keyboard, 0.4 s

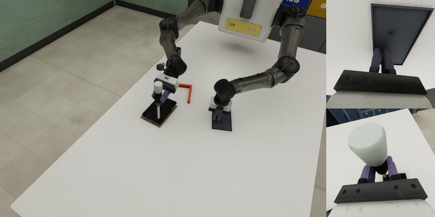R -20 682 678, -47 41 -78, -86 -1 51, 31. L 265 833 697, -1 100 -4, 96 0 -29, 9. Base. Camera 865, 0 74 67, 100 0 0

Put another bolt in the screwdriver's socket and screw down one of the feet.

R> d3 f7 x31
